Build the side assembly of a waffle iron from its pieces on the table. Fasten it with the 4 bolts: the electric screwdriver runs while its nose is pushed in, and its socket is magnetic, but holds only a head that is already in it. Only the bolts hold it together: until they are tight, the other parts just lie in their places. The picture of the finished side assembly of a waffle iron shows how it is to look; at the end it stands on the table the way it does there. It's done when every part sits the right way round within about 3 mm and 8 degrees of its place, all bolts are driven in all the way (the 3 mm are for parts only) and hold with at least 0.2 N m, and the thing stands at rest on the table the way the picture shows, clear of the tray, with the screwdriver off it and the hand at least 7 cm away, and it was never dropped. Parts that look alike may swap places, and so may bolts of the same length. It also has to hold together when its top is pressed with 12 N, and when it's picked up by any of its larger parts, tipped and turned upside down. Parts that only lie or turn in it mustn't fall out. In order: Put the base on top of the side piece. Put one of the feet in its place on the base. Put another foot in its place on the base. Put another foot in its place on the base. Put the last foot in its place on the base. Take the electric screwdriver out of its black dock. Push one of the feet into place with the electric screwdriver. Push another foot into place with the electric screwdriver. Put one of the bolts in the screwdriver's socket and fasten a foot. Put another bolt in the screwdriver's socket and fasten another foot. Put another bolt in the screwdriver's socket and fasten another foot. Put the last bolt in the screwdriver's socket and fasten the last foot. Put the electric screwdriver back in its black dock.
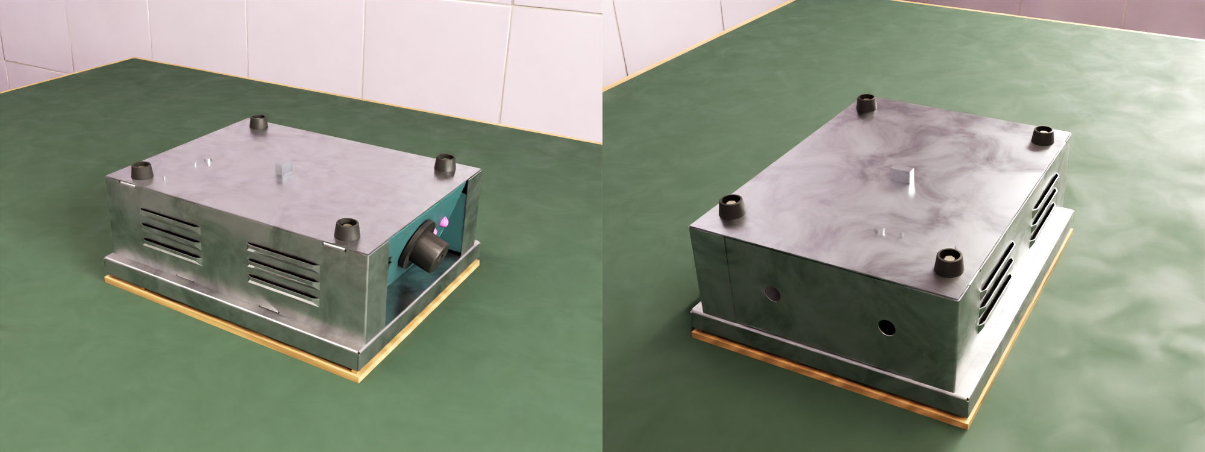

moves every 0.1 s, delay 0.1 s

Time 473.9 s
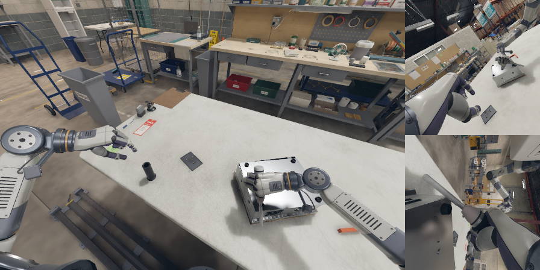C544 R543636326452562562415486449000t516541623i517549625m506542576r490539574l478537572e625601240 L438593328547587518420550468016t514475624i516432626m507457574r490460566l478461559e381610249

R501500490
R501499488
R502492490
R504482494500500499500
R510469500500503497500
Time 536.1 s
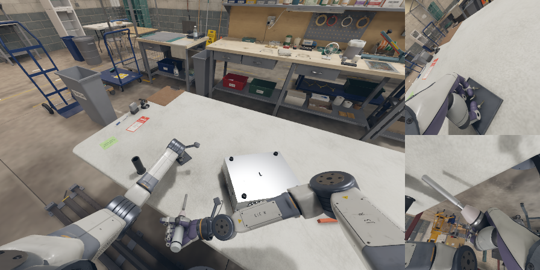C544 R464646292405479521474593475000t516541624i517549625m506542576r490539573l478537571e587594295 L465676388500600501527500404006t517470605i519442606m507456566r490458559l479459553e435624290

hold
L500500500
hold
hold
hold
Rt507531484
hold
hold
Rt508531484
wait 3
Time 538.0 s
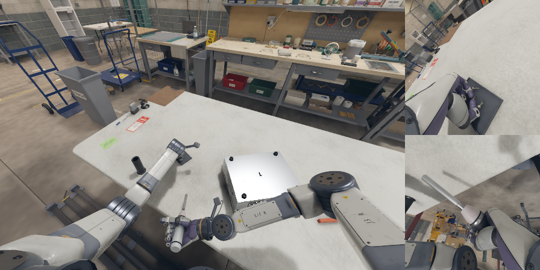C544 R464646292405479521474593475000t516541623i517549625m506542576r490539573l478537571e587594295 L465676388500600500526500404000t518464604i520448605m507455564r490457557l478458551e435624289

L500503500t500499502m500501508r500502507l501502506
L500500500t500499502i499494503
Lt500498501i499494503r500501504l500501504
Lt500499501i499495502r500500502l500500502
Li498496502m500500503r500500502l500500502
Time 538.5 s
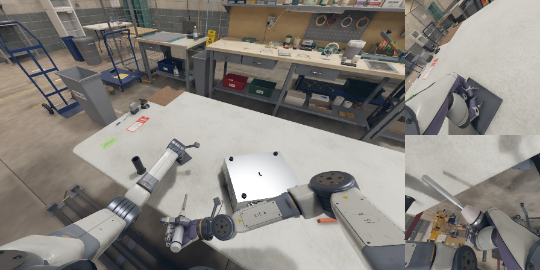C544 R464646292405479521474593475000t516541623i517549625m506542576r490539573l478537571e587594295 L465676388500600501526501404000t518463606i519443607m507456571r490459563l479460557e435624290

Lm500500502
Li499498502r500500502
Lm499500501
Li499499502
Lt499500500
hold
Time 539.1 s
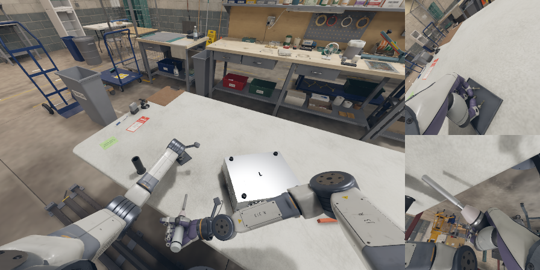C544 R464646292405479521473593475000t516541623i517549625m506542576r490539573l478537571e587594295 L465675389500600501526501404000t518463607i518442608m506456574r490459566l479460559e435624290

Li499499502
Lt501500500
L500502500t501500500
hold
L500502500i499499501
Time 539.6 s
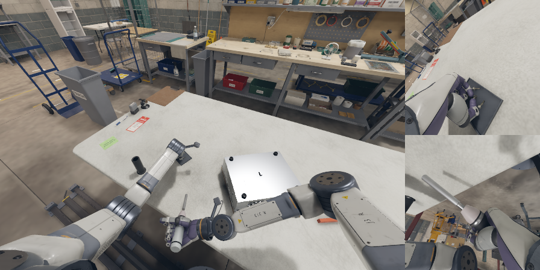C544 R464646292405479521474593475000t516541623i517549625m506542576r490539573l478537571e587594295 L465675389500600501526501404000t518463607i518442608m506456574r490459566l479460559e435624290

L500501501
L500501503
L499501504i499499501
L498502505
L498502505
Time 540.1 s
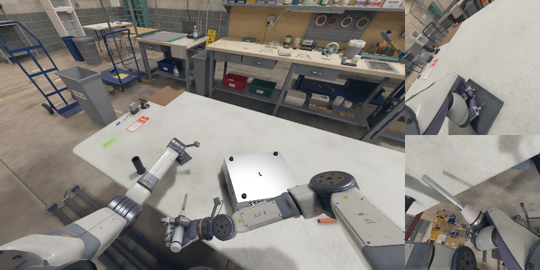C544 R464646292405479521473593475000t516541623i517549625m506542576r490539573l478537571e587594295 L464675390500600501526501404000t518463607i518443608m506456574r490459566l479460559e435623291

L498501505i499499501
L498501504
L499501503
Lt500496500i501505500
hold
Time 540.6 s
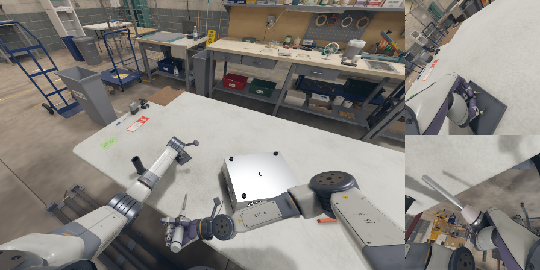C544 R464646292405479521474593475000t516541623i517549625m506542576r490539573l478537571e587594295 L464675392500600501526501404000t518462607i518443608m506456574r490459566l479460559e436622292

Lt500496500i501505500
Lt500500499i500501499
Lt500498498i500503498m500500499r500500499
Lt500497497i500504497m500500497r500500497l500500498
hold
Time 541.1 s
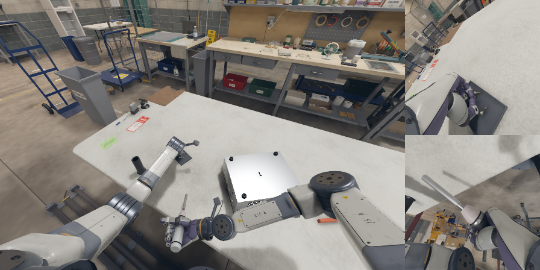C544 R464646292405479521474593475000t516541623i517549625m506542576r490539573l478537571e587594295 L464675391500600501526501404000t518461606i519446608m506456573r490459565l479460559e436622292

Lt501496498i501504498m500500497r500500497l500500497
Lt501495498i501505498m500500497r500500497
Li501505497m500500497l501499498
Lt501494497m500500497r500500497l501499498
Lt500497499i500504498m500500497l500499498
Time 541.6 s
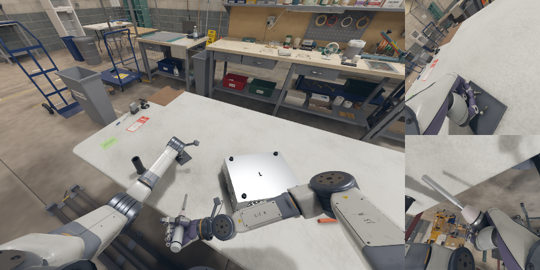C544 R464646292405479521474593475000t516541623i517549625m506542576r490539573l478537571e587594295 L464675391500600501527500404000t518460606i519447608m506456568r490459561l479460555e436622292

Lm500500497r500499498l500500498
Lm500500499l500500499
Li501504498
Ri507469481 Lt501496498
Lt501495498i501505497m500500499r500499499l500499499
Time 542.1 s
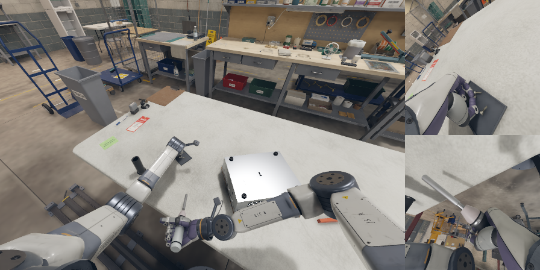C544 R464646292405479521474593475000t516541623i517549625m506542576r490539573l478537571e587594295 L464675391500600501527500404000t518460606i519447608m506456566r490459559l479459553e436622292

Li501506497m500499498r500499498e527509489
Lt500497499i500504498r500499499
Lm500500501l500501501
Lr500501501
Lm500501502
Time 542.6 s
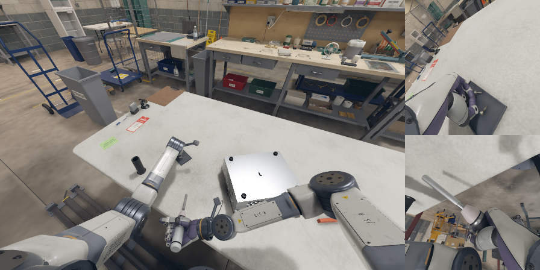C544 R464646292405479521473593475000t516541623i517549625m506542576r490539573l478537571e587594295 L464675392500600500527500404000t517460606i519447608m506456565r490458558l478459553e442625289

Li501504498r500501501
L500499500r500500501
Rt508531483 L500495500e494499501
L500492500m500499499r500499499
L500490500l501499499e490497503
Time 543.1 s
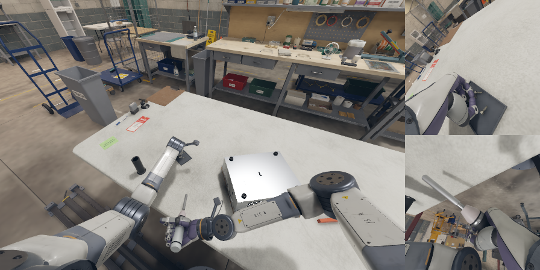C544 R464646292405479521473593475000t516541623i517549625m506542576r490539573l478537571e587594295 L464674391500600500527501404000t517460606i519447608m506456566r490458559l478460553e441624289

Rt508531484i507468481 L501493500
Lt501498499
hold
Rt508530484 Li500503498
hold
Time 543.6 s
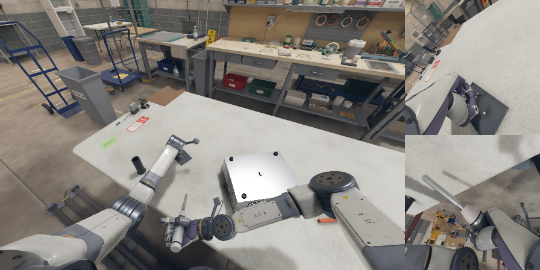C544 R464646292405479521473593475000t516542623i517550625m506542576r490539573l478537571e587595295 L464672391500600500527500404000t518460606i519447608m506455565r490458558l479459552e439624290

hold
Lm500500501l500501501
Lr500500501
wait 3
L500499499500501500500
L502498494499506499500e487501498
L503497489498513498500
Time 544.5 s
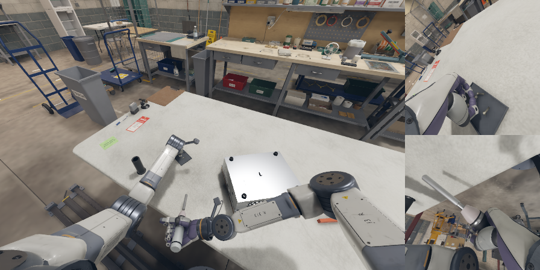C544 R464646292405479521474593475000t516542623i517550625m506542576r490539573l478537571e587595295 L464672391500600500526500403000t518460606i519447608m506455566r490458559l479460553e438624290

L505496482497521496500
L507495479496526495500
L507496476496528494500
L508496477496529494500
L508498476495529494500t500498499
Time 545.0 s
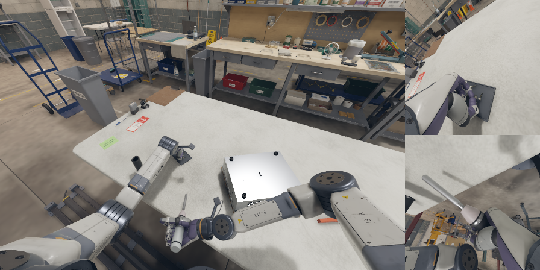C544 R464646292405479521474593475000t516542623i517550625m506542576r490539573l478537571e587594295 L467670382506600494488495401000t518460606i519447608m506455566r490458559l479460553e426624285

L508499476495529494500
L508500475495529494500
L508500476495529494500
L509500476495528494500
L509501477495528494500
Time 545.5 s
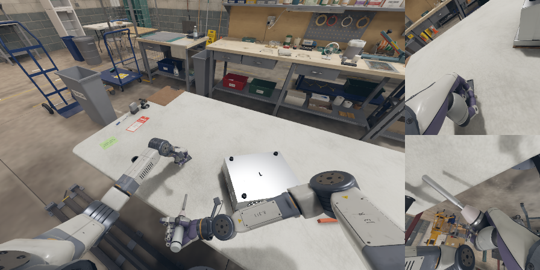C544 R464646292405479521474593475000t516542623i517550625m506542576r490539573l478537571e587594295 L472670370509598482442490419000t518460606i519447608m506455566r490458559l479460553e418622286

Ri507467480 L510502477496529494500
R500500501 L509503477496529494500
R501505505501500499500 L509504476495529495500
R501510510503500499500t507530484 L509505476495528495500
R501517517504500499500 L510506476495529495500
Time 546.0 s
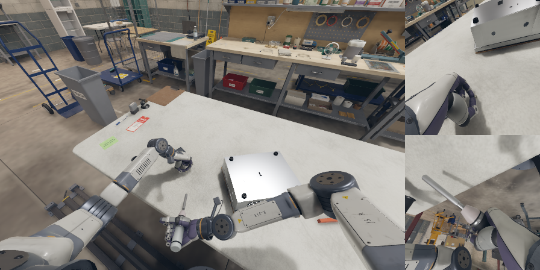C544 R464647293405479521474593475000t516542623i517550625m506542576r490539573l478537571e588596294 L476671358506596471411492455000t518460606i519447608m506455566r490458559l479460553e419619290

R501519521505500499500 L510506476495528494500
R501520521505500499500 L509506478496526495500
R501518518505500499500 L507506481496522496500
R501515514504500499500 L506506485497517497500
R501511510 L505504490498512498500
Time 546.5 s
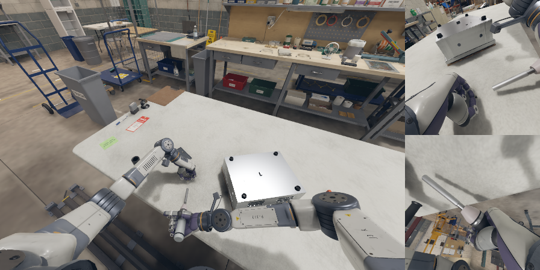C544 R464656302405477519474595483000t516542623i517550625m506542576r490539573l478537571e589609282 L480674347499593464400498497000t518460606i519447608m506455566r490458559l479460553e424618294

R501506506501500499500 L503503495499507499500
L501501498
hold
hold
hold
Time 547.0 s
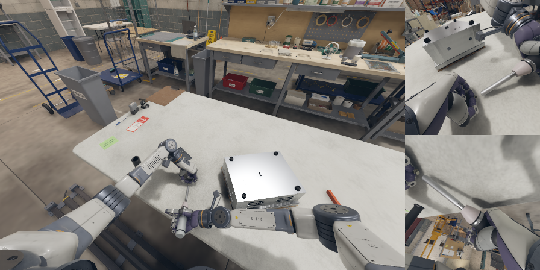C544 R465658304404477519474595484000t516542623i517550625m506542576r490539573l478537571e589611280 L481675345498593463400500506000t518460606i519447608m506455566r490458559l479460553e426618295

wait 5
L500501500t500497499i501503497
L500503500m500500499r500500499l500499499
L500505500
L500506500
R500500500t507530485 L500506500
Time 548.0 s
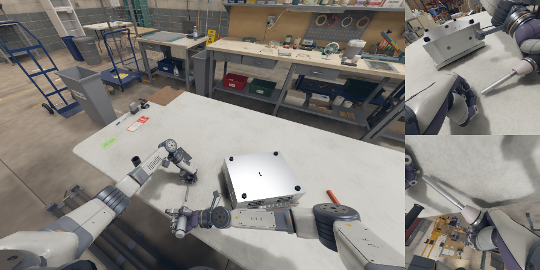C544 R464658304404477519474595484000t516542623i517550625m506542576r490539573l478537571e588611281 L481676345498593463400500506000t518460606i519447607m506455565r490458558l478459553e426618295

hold
Lt499498500
L500504499
Rt508530484 Lr499500499
L500503499
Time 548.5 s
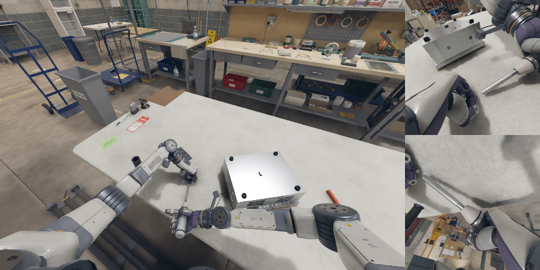C544 R464658304404477519474595485000t516542623i517550625m506542576r490539573l478537571e588611281 L481676346498593463400500506000t519460605i519447607m506456565r490458557l478459552e426618296

hold
Lm500500499
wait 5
Le505503497
hold
hold
hold
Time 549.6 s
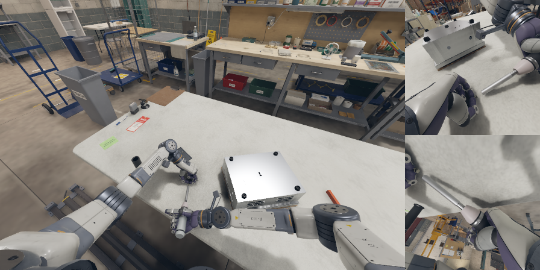C544 R464658304404477519474595484000t516542623i517550625m506542576r490539573l478537571e588611281 L481676346498593463400500505000t519460605i519447607m506456564r489458557l478459552e427619295

hold
hold
hold
hold
hold
Li500504499
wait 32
Rt508529485
hold
hold
hold
hold
hold
hold
Ri507467480
hold
hold
hold
Lt498497499
hold
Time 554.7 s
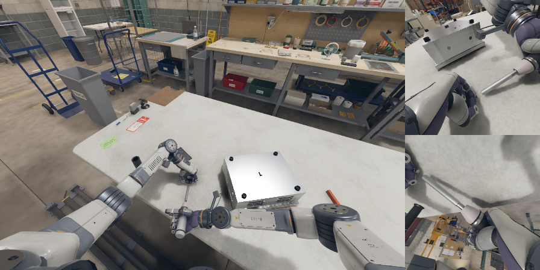C544 R464658304404477519474595485000t516541623i517549625m506542576r490539573l478537571e588611281 L481676346498593463400500506000t518461606i519447607m506456564r489458557l478459552e427619295

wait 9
Rt507530485
hold
Li501504498
hold
hold
hold
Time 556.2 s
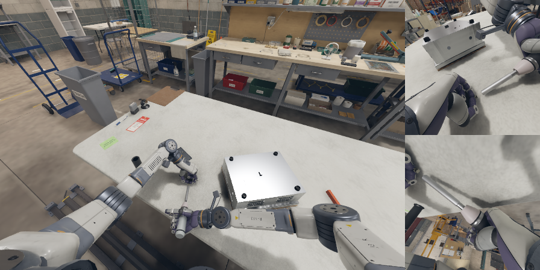C544 R464658304404477519474595485000t516541623i517549625m506542576r490539573l478537571e588611281 L481676346498593463400500505000t518460606i519447607m506456564r489458557l478459552e427619295

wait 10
R499502503
R499505507
R499506509
R500505509
R500502507 L500502500
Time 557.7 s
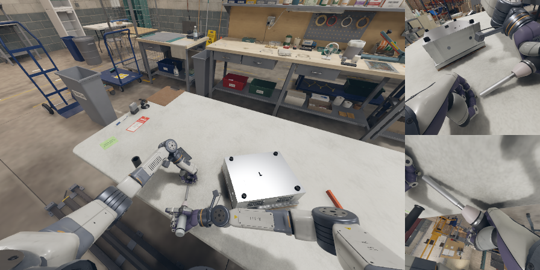C544 R464660306404477519474595485000t516541623i517549625m506542576r490539573l478538571e587613278 L481676346498593463400500505000t518460606i519447607m506456564r489458557l478459552e427619295

R501502507
R501501507
R501501505
R502500505
hold
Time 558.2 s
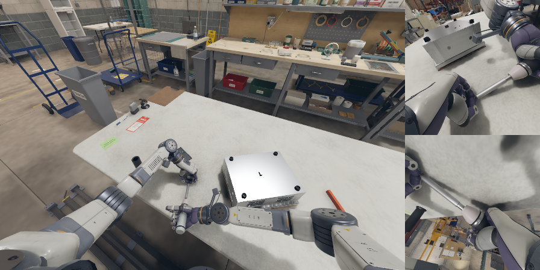C544 R464660308404478519475596485000t516541623i517549625m506542576r490539573l478538571e587613279 L481676346498593463400500505000t517460606i519447608m506456564r489458557l478459552e427618295

hold
R502501504 Lt500498499
R503501504
hold
hold
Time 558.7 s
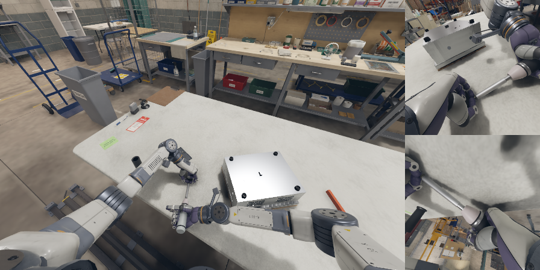C544 R465660308404478519475596485000t516541623i517549625m506542576r490539573l478537571e587614278 L481676346498593463400500505000t517461606i519447608m506456564r489458557l478459552e428618295

R503501504
R502501504
R502501505
R501500506
R501500507
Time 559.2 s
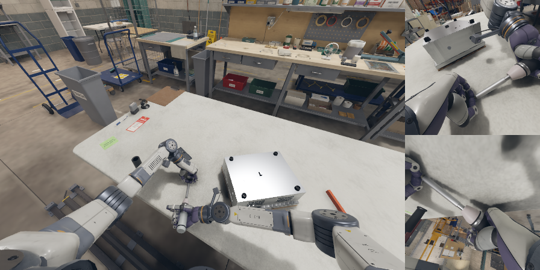C544 R465660309404478519475596485000t516541623i517549625m506542576r490539573l478537571e587614278 L481676346498593463400500505000t517461606i519447607m506456564r489458557l478459552e428618295

R500500506 L499504498t501497500
R500500506 L499504498
R500500506
R500500507
hold
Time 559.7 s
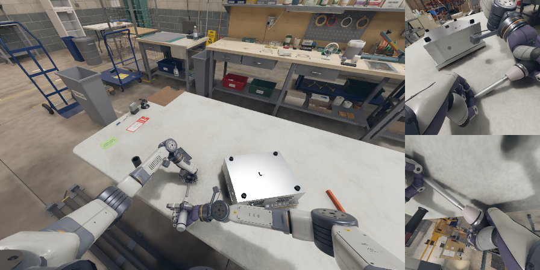C544 R464660310404478519475596485000t516541623i517549625m506542576r490539573l478537571e587614279 L481676346498593463400500505000t517460606i519447608m506456564r489458557l478459552e427618296

R500499506 L499503498
R501499506
L499504496
R501499505 L499504496
hold
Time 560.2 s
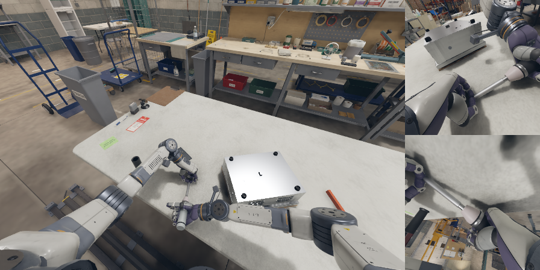C544 R464660311405478520475596485000t516541623i517549625m506542575r490539573l478538571e586613279 L481676346498593463400500505000t517460606i519446608m506456564r489458557l478459552e428618295

hold
R501500502
R501500500
R501500500
R501500501 L498503496
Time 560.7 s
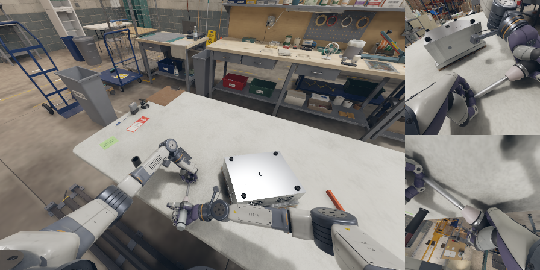C544 R465660310405478520475596485000t516541623i517549625m506542576r490539573l478538571e587613279 L482676346498593463400500505000t517460606i519446608m506456564r489458557l478459552e428618295

L498503497
R500499502
Li501505497
hold
hold
Rt508530484
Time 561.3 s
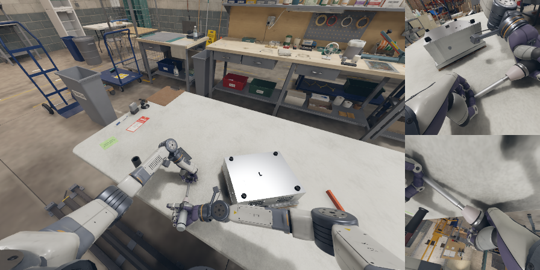C544 R465660310405478520475595485000t516541623i517549625m506542575r490539573l478537571e587613279 L482676346498593463400500505000t517460606i519446608m506456564r489458557l478459552e428618295

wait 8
Lt500499500i500503499
Lt500499500i500501500
L498502497t500502500i500498500
L499501497t500505501i500496500
R500496497 L499496500t500512501i499489500m500501503r500500502l500500502
R500490488 L500490506t500511500i498488500m500501506
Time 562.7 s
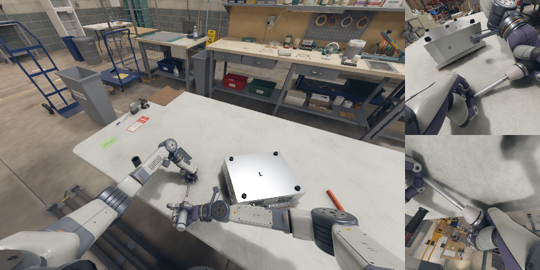C544 R465659310405478520475596485000t516541623i517549625m506542575r490539573l478537571e587613279 L481676346498593463400500505001t517465606i519441608m506456565r489458558l478459553e427618295

R503477483499499501500m501499496 L501482515m500501507r500502506l501503503
R510463487497500502500 L502477522t500502500i499498500m500500506l501502503
R518454498495502502500 L502477523m500500504r500501504l500500503
R524451506493503502500 L502480520l500500503
R527453511492504503500 L501488513i500501500m500500502r500500502
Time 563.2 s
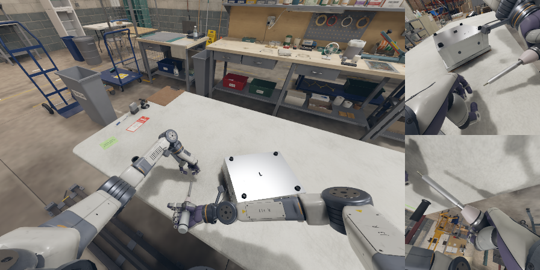C544 R471643306406476523472594480000t516541623i517550625m506541575r490539573l478537571e596596289 L482666355498593463400500505011t517472606i517434608m506457573r490460564l478460558e430612303

R528454514491504504500 L500494506
R529455517491504504500 Ll501500501
R530456518491504504500t507530485
R532458520491505504500
R533459522490505504500
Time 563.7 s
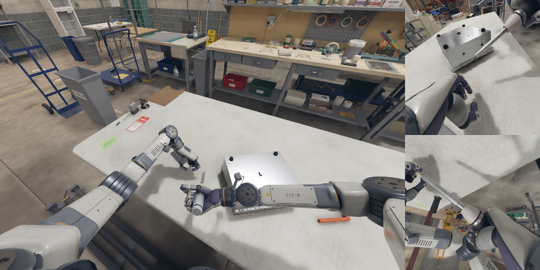C544 R485621315410475534464587468000t516541623i517549625m507541575r490539573l478537571e611584284 L482665356498593463400500505011t517471606i517434608m506457574r490460566l479461559e431611304

R535461523490505504500 Lr500500501
R536463523490505505500
R537465523490506505500
R537466524489506505500
R538468525489506505500
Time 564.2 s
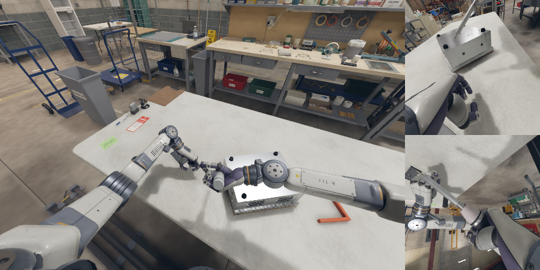C544 R503603327415475547454577457000t516541623i517549625m507541575r490539573l478537571e623577273 L482665356498593463400500505011t517471606i517434608m506457574r490460566l479461559e431611304

R539470526489506505500
R541472527489506505500
R541474528488506505500
R542477529488506505500
R543480530487507505500
